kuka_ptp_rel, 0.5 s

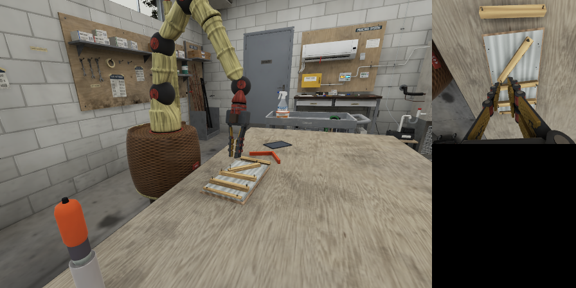R joints 2 9 28 117 -25 30 118, 447 -78 858, -3 -22 -98, 99 -14 0, 18. Torso joints 174. Base. Camera 712 -817 1141, -41 86 -29, 91 42 -3

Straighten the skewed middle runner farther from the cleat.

PTP_REL {A1 -1.63, A2 2.45, A3 3.12, A4 -3.13, A5 -6.52, A6 3.69, A7 15.75}
